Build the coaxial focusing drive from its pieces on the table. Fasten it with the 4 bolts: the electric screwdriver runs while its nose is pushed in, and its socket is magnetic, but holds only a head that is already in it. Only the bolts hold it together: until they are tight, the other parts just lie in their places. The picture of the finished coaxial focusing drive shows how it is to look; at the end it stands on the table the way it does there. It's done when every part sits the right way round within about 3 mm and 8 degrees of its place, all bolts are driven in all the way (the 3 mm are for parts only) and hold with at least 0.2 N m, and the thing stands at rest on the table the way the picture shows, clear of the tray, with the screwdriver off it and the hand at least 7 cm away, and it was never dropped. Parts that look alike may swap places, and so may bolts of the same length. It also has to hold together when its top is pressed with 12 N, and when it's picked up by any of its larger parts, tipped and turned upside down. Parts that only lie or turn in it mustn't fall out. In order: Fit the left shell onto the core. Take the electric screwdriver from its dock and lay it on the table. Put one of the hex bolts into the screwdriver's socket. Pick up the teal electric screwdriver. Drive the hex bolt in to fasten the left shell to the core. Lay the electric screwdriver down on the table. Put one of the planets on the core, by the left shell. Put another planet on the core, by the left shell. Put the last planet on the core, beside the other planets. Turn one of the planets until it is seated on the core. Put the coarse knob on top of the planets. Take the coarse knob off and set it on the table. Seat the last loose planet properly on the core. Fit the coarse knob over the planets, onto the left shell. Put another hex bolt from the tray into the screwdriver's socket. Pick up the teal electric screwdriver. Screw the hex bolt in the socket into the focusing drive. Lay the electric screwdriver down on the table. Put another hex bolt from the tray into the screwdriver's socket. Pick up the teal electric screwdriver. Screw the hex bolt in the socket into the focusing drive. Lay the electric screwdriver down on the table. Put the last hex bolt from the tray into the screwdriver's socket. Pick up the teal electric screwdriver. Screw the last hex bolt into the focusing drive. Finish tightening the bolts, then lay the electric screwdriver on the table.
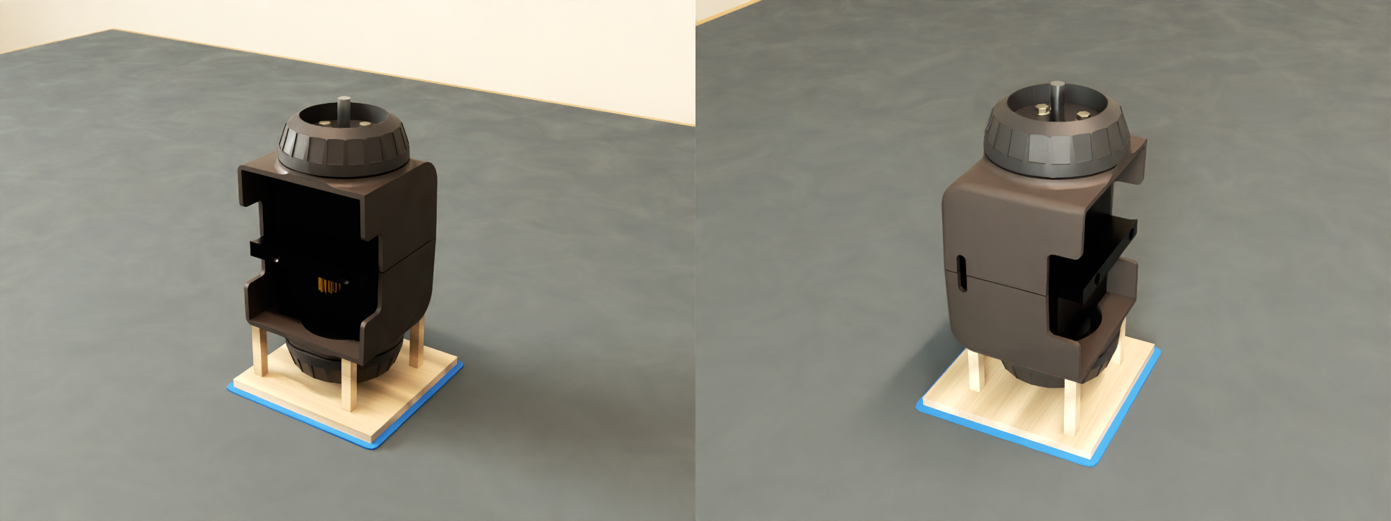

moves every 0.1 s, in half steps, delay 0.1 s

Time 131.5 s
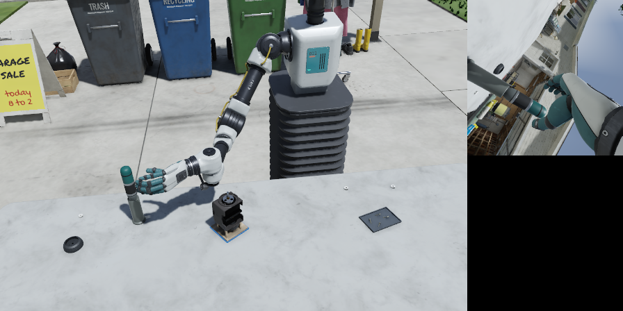C535 R422702504402501517483500402076t515501625i521592626m504593625r487593622l472594607e491706595

hold
R501496501
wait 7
R500498503t500504500i500496500m500495500r500495500l500496502
R488504505500500503500
R473514509t500504500i500496500
R458524514t501507500i500497500m500498500
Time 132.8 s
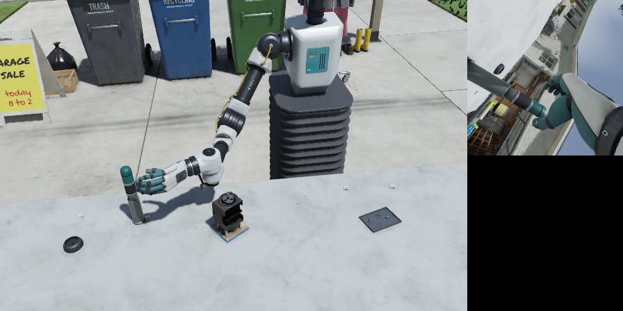C535 R421702504402500517483500402070t515504625i521589626m504589625r487589622l472591609e491706595

R450528514t501515500i500493500m500496500
R454522512t501519499i500490500m500494500
R463514510t500495500i500502500m500501500
R471504507
R474500507t499487500
